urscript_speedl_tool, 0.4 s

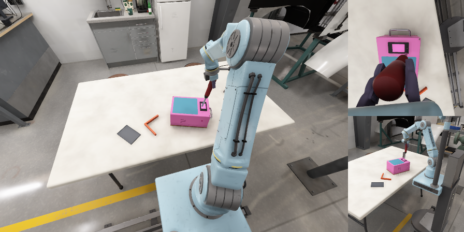R 225 461 594, 30 96 0, 14 -5 -99, 34. Base. Camera 1567, 0 78 63, 100 0 0

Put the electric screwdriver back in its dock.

speedl(in_tool([0.005, -0.132, -0.003, 0.44, 0.02, -1.16]), a=5)
rq_move(255)
set_base([0.000, 0.000, 0.000])
